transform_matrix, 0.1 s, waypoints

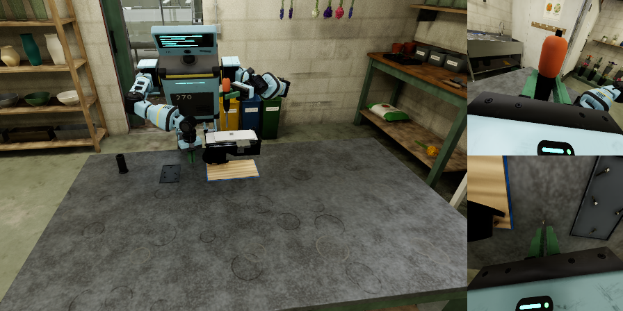R 540 -11 800, 0 0 -100, 36 -93 0, 8. L 647 160 1186, 58 -82 0, -82 -58 1, 29. Base. Camera 1752 76 1593, -84 9 -54, 11 99 0
right matrix: 0.933 0.359 0.004 0.540 0.359 -0.933 -0.001 -0.011 0.004 0.003 -1.000 0.800; gripper: 0.008
left matrix: 0.006 -0.816 0.578 0.647 0.001 -0.578 -0.816 0.160 1.000 0.005 -0.003 1.186; gripper: 0.029
base: 0.000 0.000 0.000

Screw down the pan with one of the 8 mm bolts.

right matrix: 0.963 0.271 -0.003 0.541 0.271 -0.963 0.000 -0.009 -0.003 0.000 -1.000 0.778; gripper: 0.009
left matrix: 0.004 -0.818 0.575 0.647 0.001 -0.575 -0.818 0.160 1.000 0.004 -0.001 1.186; gripper: 0.001
